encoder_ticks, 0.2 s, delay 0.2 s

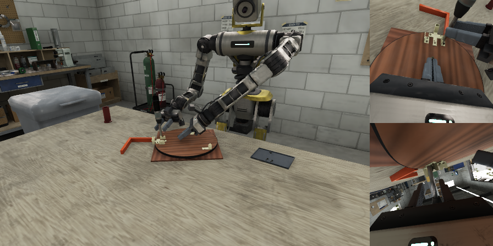R joints -10 18 -7 106 -8 -26 -147, 499 -263 70, 94 0 -35, 4 99 11, 38. L joints 80 -3 -131 69 -11 -8 -68, 493 -155 44, 35 -70 -62, -90 -44 -1, 2. Torso joints 435. Base. Camera 1280 329 481, -80 -47 -37, -49 87 -4
1933,2254,1972,3255,1955,1752,377,38,2959,2017,555,2835,1924,1955,1276,2,435,0,0,2048

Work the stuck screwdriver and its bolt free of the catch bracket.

1942,2128,2009,3255,1828,1701,386,38,2959,2017,555,2835,1924,1955,1276,0,435,0,0,2048
